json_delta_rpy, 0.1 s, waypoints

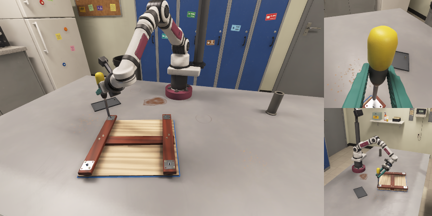R 379 -260 162, -43 -75 -50, -87 50 0, 29. Camera 867 158 434, -81 -26 -52, -29 96 -2

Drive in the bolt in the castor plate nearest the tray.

{"arm": {"position": {"x": 0.1, "y": -0.5, "z": -3.0}, "rotation": {"roll": 0.2, "pitch": -0.1, "yaw": 0.0}, "grip": 0.00}}
